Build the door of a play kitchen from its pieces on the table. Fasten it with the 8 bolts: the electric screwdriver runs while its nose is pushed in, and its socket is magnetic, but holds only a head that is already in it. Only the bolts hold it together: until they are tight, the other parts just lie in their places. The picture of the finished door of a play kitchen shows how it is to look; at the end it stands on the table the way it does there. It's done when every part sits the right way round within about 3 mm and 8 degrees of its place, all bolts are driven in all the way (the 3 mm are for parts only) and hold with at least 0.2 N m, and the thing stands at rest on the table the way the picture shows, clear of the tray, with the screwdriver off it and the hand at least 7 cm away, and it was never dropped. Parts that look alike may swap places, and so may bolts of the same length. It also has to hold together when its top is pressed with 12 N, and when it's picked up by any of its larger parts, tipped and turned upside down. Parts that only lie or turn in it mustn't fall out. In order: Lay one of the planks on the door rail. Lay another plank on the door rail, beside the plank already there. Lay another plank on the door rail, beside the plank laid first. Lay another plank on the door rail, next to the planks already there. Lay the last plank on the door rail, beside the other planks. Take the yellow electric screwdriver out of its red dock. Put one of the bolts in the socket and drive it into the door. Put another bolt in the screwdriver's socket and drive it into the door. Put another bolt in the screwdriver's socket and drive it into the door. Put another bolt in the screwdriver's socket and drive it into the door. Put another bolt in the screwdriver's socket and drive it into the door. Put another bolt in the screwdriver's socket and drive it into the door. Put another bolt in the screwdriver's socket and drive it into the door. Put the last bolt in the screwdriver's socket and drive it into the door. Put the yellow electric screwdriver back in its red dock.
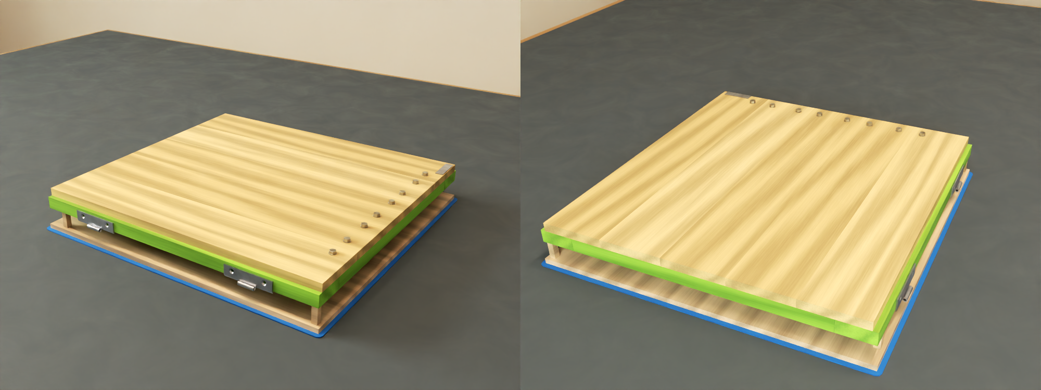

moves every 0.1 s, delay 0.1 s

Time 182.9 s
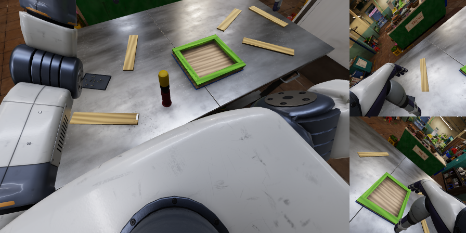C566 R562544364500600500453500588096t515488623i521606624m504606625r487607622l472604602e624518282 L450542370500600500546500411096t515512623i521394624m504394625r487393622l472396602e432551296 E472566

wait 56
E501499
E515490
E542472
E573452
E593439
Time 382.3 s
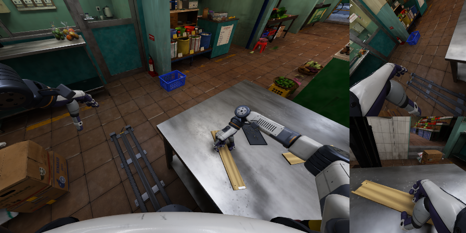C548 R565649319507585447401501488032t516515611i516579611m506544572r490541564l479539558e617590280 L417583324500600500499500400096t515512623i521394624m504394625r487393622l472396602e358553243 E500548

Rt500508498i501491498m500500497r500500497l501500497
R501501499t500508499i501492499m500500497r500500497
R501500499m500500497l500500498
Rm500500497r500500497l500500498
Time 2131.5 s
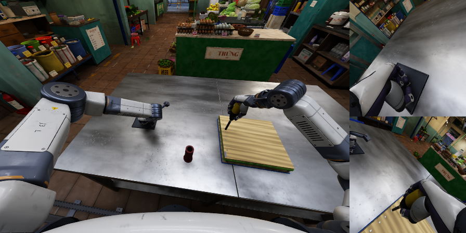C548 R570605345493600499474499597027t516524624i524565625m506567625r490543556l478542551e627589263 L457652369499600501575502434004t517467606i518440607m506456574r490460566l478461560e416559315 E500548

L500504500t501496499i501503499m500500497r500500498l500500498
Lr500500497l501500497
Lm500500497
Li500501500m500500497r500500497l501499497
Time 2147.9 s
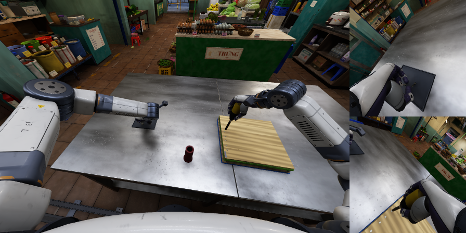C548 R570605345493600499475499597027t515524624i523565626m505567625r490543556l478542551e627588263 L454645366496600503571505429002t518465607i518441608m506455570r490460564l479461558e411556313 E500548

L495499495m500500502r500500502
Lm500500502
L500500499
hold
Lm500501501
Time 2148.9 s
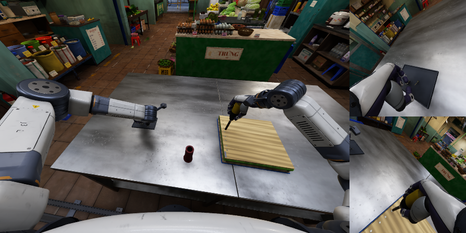C548 R570605345493600499475499597027t515524624i525565625m505566625r490543556l478542551e627588263 L452645364495600505568507427003t518466607i518440608m507457574r490460566l479461560e408555312 E500548

hold
hold
hold
hold
hold
hold
hold
hold
hold
Rt502529490
hold
hold
hold
hold
hold
hold
hold
Rt503529490
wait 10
Ri497488496
hold
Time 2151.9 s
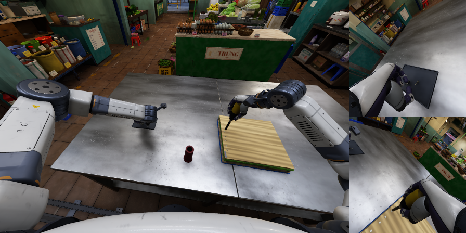C548 R570605345493600499475499597027t515524624i525565625m505566625r490543556l478542551e627588263 L452645364495600505568507427003t518466607i518440608m507457574r490460566l479461560e408555312 E500548

hold
hold
hold
hold
hold
hold
hold
Rt502529490
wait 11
Rt501529490
hold
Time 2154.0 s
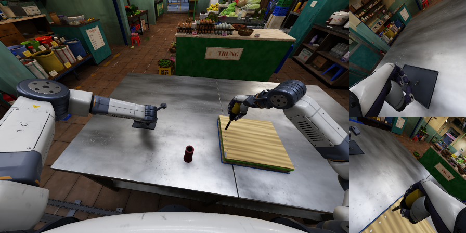C548 R570605345493600499475499597027t515524624i523565625m505566625r490543556l478542551e627588263 L452645364495600505568507427003t518466607i518440608m507457574r490460566l479461560e408555312 E500548

hold
hold
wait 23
L500501501500499500500e503498502
L502503504500495500500
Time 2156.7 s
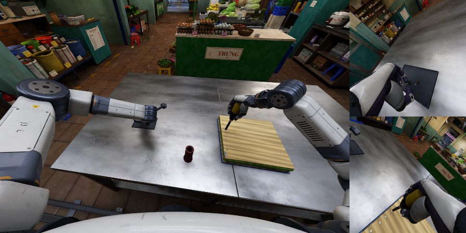C548 R570604345493600499475499597027t515524624i523565625m505566625r490543556l478542551e627588263 L452645364495600505568507427003t518466607i518440608m507457574r490460566l479461560e409554313 E500548

L504504506500492500500
L505505506500490500500
L504506506500490500500
L503506504500492500500
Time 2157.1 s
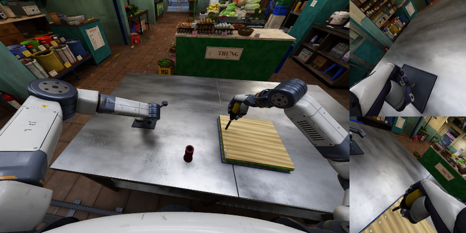C548 R570604345493600499475499597027t515524624i523565625m505566625r490543556l478542551e627588263 L454646366495600504576507436003t518466607i518440608m507457574r490460566l479461560e412556314 E500548

L502505502500495500500
L501505501
L500504500500499500500
L499502500
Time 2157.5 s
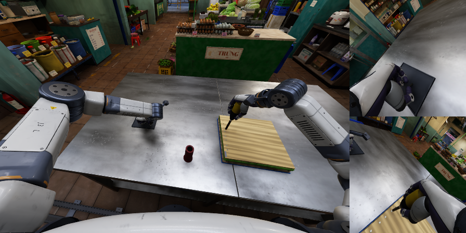C548 R570604345493600499475499597027t515524624i523565625m505566625r490543556l478542551e627588263 L454649367494600503580507440003t518466607i518440608m507457574r490460566l479461560e416559315 E500548

hold
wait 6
L500501500
Rt502529490 L500502500
L501503500
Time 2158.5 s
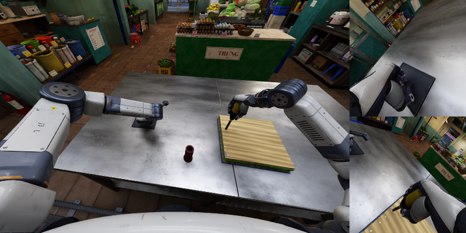C548 R570604345493600499475499597027t515524624i523565625m505566625r490543556l478542551e627588263 L454649368494600503580507441003t518466607i518440608m507457574r490460566l479461560e416559315 E500548

L500503500
L500503500
L500504499
L500504499
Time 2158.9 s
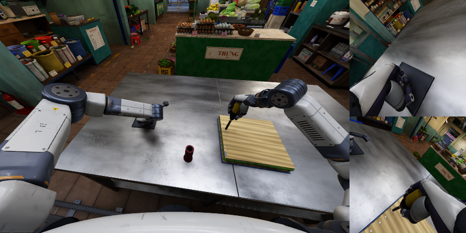C548 R570604345493600499475499597027t515524624i523565625m505566625r490543556l478542551e627588263 L454651368494600503580507441003t518466607i518440608m507457574r490460566l479461560e416561315 E500548

L500500500t499500500
hold
hold
hold
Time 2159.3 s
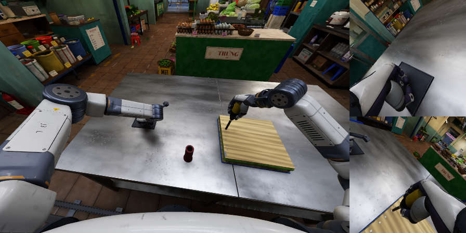C548 R570604345493600499475499597027t515524624i523565625m505566625r490543556l478542551e627588263 L455651368494600503580507441003t517466607i518440608m507457574r490460566l479461560e416561315 E500548

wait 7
Lt501500500
L499502499501500500500
L499503499i500501500
L499503499t500498499i500503499m500500499r500500498l500499499
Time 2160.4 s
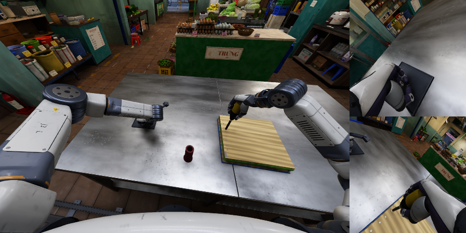C548 R569604345493600499475499597027t515524624i523565625m505566625r490543556l478542551e627588263 L454651368494600504580507441002t518466606i518440608m507457574r490460566l479461560e416561315 E500548

L499504500t500497499i501504498m500500497r500500497l501500497
Ll501500497
Lt500498500m500500497r500500497l501500497
Li500501500m500500497r500500497l500500497
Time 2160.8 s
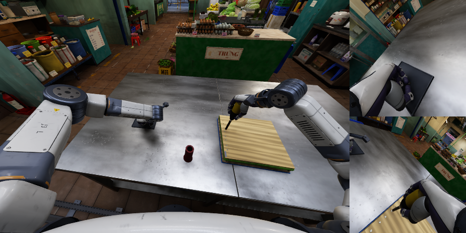C548 R569604345493600499475499597027t515524624i523565625m505566625r490543556l478542551e627588263 L454652368494600504580507441000t518462604i519444606m507457571r490460563l480461557e416561315 E500548

Li500501500m500500497r500500497
Lt500499501i500501500m500500497r500500497l500500498
Li500502500m500500497l500499498
Lr500499498
Lt500499500m500499498l500499499
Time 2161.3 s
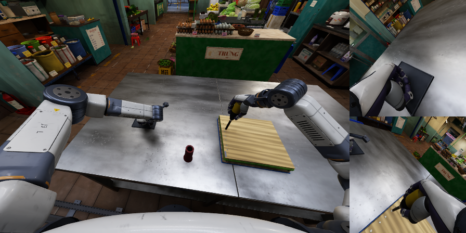C548 R569604345493600499475499597027t515524624i523565625m505566625r490543556l478542551e627588263 L454652368494600504580507441000t518461604i519445606m507457567r490460559l479461554e416561315 E500548

Li500501500l500499499
Lt500499500r499499499
hold
L499500500i500501500r500499499
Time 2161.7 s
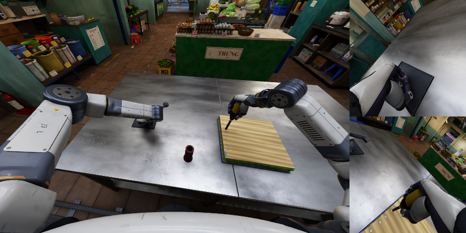C548 R570604345493600499475499597027t515524624i523565625m505566625r490543556l478542551e627588263 L454652368494600504580507441000t518461604i519446606m507456565r490459558l479459552e416561315 E500548

L499499500
L500497500t500498500
L500495500
L500493500i500502500
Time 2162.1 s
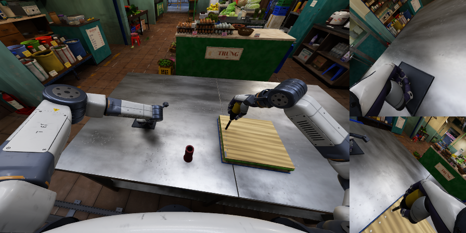C548 R570604345493600499475499597027t515524624i523565625m505566625r490543556l478542551e627588263 L454651368494600504580507441000t518460604i519446606m507456565r490458557l479459552e416561315 E500548

L500492500
L501489500
L500486500t500498499i500502499
L500488500t500497499
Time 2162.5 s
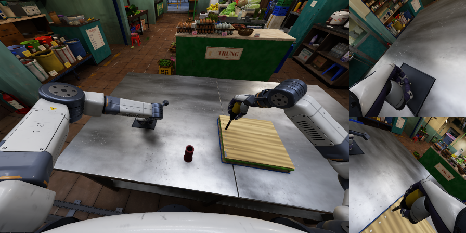C548 R570604345493600499475499597027t515524624i523565625m505566625r490543556l478542551e627588263 L455647368494600504580507441000t518460605i519447607m507456565r490458557l479459552e415558315 E500548

hold
hold
L500500500i500503499
hold
